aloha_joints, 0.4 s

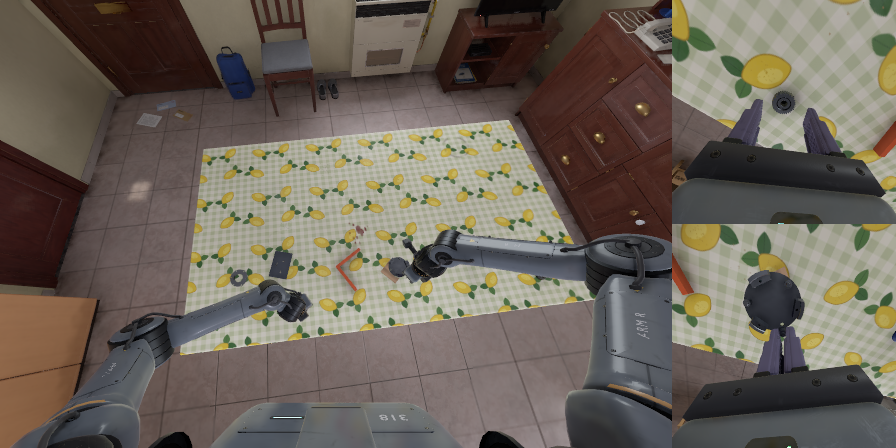R joints 72 46 -125 101 -44 -22 -77, 349 -275 135, 2 -1 -100, 61 -79 2, 9. L joints 20 34 -78 94 -49 -54 -21, 227 134 49, 0 0 -100, 60 -80 0, 58. Torso joints 712. Base. Head 0 69. Camera 216 0 979, 36 0 -93, 0 -100 0
[0.348, 0.599, -1.356, 1.649, -0.855, -0.941, -0.372, 0.62, 1.254, 0.799, -2.182, 1.768, -0.764, -0.382, -1.342, 0.09, 0.712, 0.000, 0.000, 0.000, 0.000, 1.200]

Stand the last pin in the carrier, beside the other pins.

[0.348, 0.599, -1.356, 1.648, -0.856, -0.941, -0.371, 0.62, 1.240, 0.782, -2.182, 1.748, -0.761, -0.388, -1.340, 0.00, 0.712, 0.000, 0.000, 0.000, -0.002, 1.200]
